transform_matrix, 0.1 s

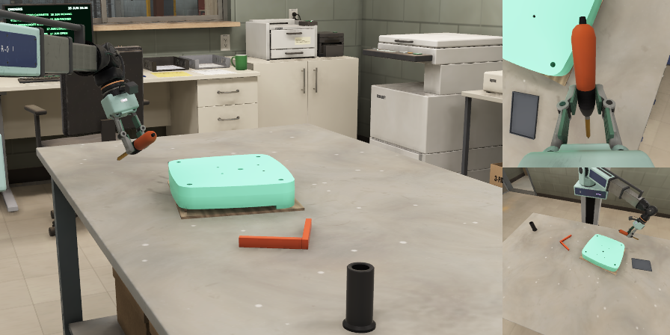R 521 477 111, 23 -39 -89, -96 -25 -13, 29. Base. Camera 43 -1250 473, 40 88 -23, 91 -42 -1
matrix: 0.173 -0.959 0.227 0.521 -0.887 -0.252 -0.387 0.477 0.428 -0.134 -0.894 0.111; gripper: 0.029
base: 0.000 0.000 0.000

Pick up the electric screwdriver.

matrix: 0.194 -0.907 0.374 0.543 -0.732 -0.388 -0.561 0.467 0.653 -0.165 -0.739 0.143; gripper: 0.019
